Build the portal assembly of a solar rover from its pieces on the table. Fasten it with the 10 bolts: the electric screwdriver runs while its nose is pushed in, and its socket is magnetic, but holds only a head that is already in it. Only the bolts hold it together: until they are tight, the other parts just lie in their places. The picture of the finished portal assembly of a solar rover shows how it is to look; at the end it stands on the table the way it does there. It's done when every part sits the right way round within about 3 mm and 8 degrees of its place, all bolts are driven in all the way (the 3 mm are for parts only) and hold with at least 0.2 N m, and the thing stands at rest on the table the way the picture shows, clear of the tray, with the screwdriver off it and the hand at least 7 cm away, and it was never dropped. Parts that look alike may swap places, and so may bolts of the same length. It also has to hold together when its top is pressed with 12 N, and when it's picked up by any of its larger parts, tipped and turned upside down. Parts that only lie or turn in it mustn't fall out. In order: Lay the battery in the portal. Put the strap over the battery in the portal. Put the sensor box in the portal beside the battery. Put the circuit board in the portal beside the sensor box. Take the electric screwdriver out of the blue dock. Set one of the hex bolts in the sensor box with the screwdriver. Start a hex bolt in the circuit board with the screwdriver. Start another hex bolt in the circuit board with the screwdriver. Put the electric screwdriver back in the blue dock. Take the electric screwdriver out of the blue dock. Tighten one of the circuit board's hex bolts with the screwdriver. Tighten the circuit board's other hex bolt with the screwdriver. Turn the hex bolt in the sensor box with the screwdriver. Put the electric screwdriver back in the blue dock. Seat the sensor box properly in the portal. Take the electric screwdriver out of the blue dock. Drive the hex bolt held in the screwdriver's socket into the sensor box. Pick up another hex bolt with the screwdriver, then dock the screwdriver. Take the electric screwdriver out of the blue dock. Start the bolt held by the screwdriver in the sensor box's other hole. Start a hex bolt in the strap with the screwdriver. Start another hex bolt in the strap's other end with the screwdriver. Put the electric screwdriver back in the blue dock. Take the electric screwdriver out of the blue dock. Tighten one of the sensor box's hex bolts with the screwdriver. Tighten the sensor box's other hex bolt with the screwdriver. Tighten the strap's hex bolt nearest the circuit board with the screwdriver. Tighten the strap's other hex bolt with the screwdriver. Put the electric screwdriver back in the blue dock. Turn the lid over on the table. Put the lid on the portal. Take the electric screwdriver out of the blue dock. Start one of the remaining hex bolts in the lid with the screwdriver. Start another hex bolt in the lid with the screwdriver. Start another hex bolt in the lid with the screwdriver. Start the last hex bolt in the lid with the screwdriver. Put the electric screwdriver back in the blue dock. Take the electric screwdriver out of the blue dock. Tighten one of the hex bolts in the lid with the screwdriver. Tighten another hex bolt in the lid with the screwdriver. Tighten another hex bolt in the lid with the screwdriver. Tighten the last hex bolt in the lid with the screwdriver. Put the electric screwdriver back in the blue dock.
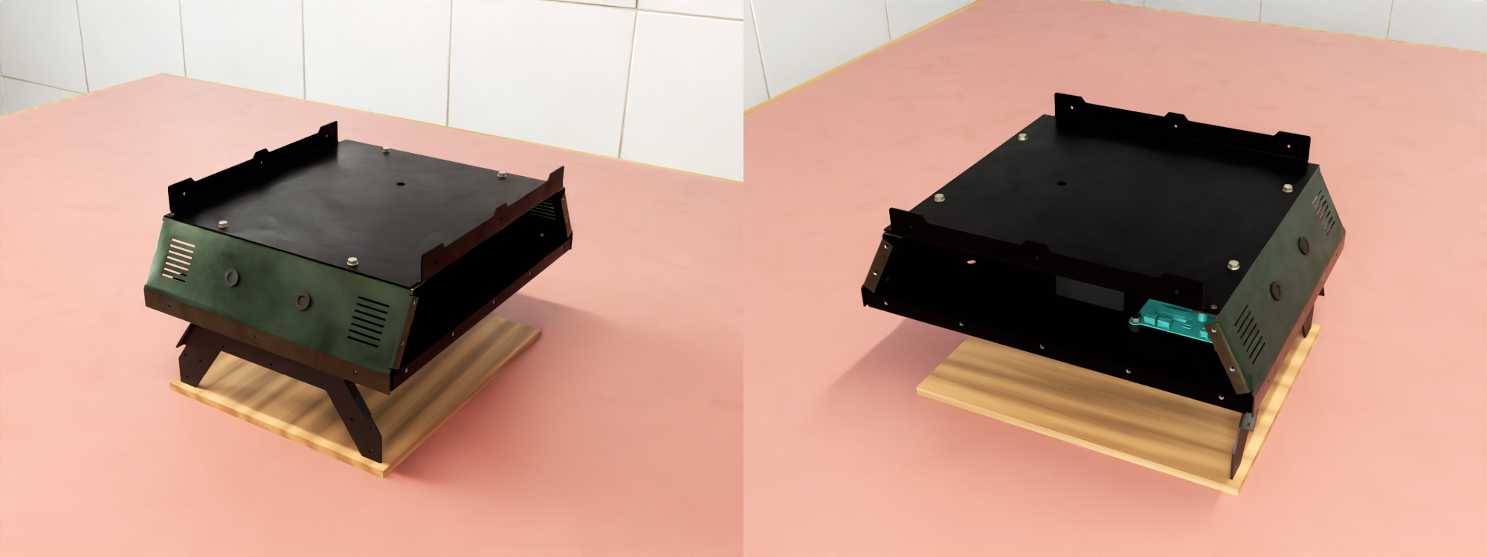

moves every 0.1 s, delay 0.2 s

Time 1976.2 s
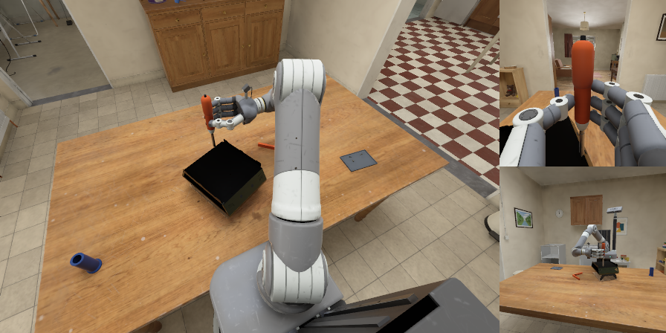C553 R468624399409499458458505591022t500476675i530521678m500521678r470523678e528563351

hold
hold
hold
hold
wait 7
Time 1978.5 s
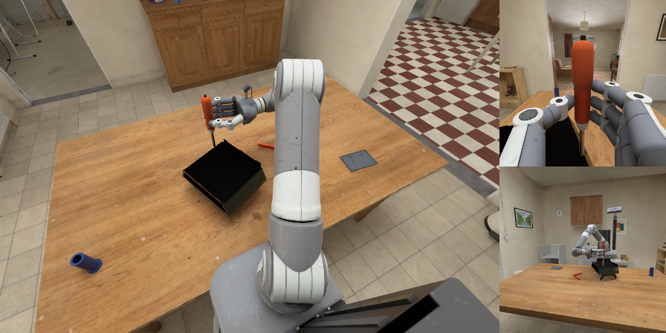C553 R468624399409499458458505591022t500476675i530521678m500521678r470523678e528563351

hold
hold
hold
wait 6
R501501501
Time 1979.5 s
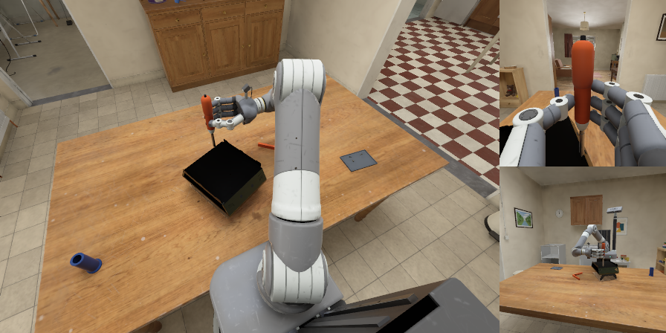C553 R468624399409499458458505591022t500476675i530521678m500521678r470523678e528563351

R503502502499500500500
R503501502
hold
hold
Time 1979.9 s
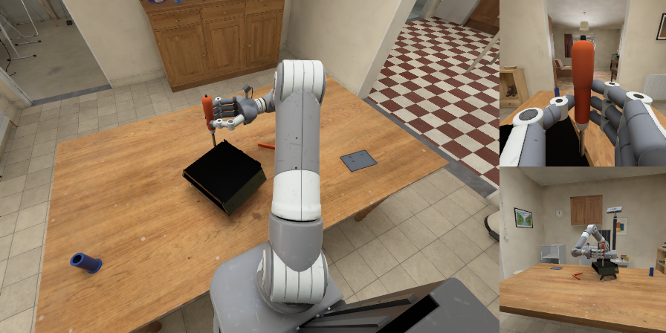C553 R469625400409498458458506590022t500476675i530521678m500521678r470523678e528564352

hold
hold
hold
hold
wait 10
